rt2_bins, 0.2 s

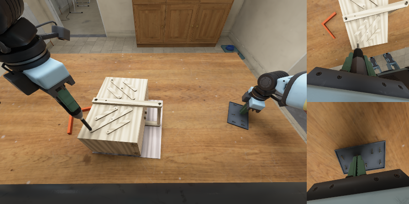R 547 -461 26, 0 1 -100, -92 38 0, 2. L 377 212 318, -1 -1 -100, -50 -86 1, 29. Base. Camera 179 -1 569, 62 0 -78, -1 -100 0

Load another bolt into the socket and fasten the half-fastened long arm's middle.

0 128 128 128 128 128 128 254 128 128 128 128 128 128 255 128 128 128
